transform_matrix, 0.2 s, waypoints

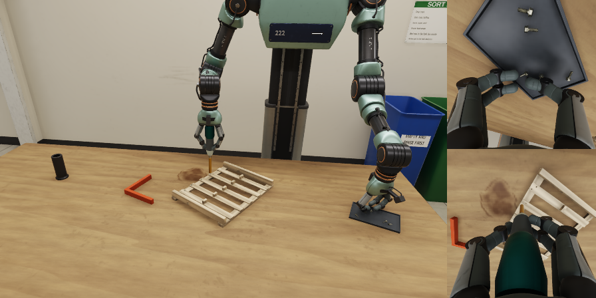R 321 -315 144, 2 -1 -100, -4 100 -1, 21, tips 0 -20 145, 12 19 146, -12 16 146. L 453 263 6, -20 -1 -98, 45 -89 -9, 9, tips 0 14 130, 12 -13 131, -12 -13 131. Base. Camera 1306 -138 605, -90 -11 -43, -13 99 1
right matrix: -0.999 -0.039 0.018 0.321 -0.039 0.999 -0.008 -0.315 -0.018 -0.008 -1.000 0.144; gripper: 0.021; thumb: 0.000 -0.020 0.145; index: 0.012 0.019 0.146; middle: -0.012 0.016 0.146
left matrix: 0.868 0.454 -0.199 0.453 0.463 -0.887 -0.007 0.263 -0.180 -0.086 -0.980 0.006; gripper: 0.009; thumb: 0.000 0.014 0.130; index: 0.012 -0.013 0.131; middle: -0.012 -0.013 0.131
base: 0.000 0.000 0.000

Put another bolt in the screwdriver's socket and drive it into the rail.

right matrix: -0.999 -0.039 0.019 0.321 -0.039 0.999 -0.008 -0.314 -0.019 -0.009 -1.000 0.144; gripper: 0.006; thumb: 0.000 0.002 0.136; index: 0.012 -0.001 0.138; middle: -0.012 0.001 0.139
left matrix: 0.868 0.454 -0.199 0.453 0.462 -0.887 -0.007 0.263 -0.180 -0.086 -0.980 0.006; index: 0.012 -0.013 0.130
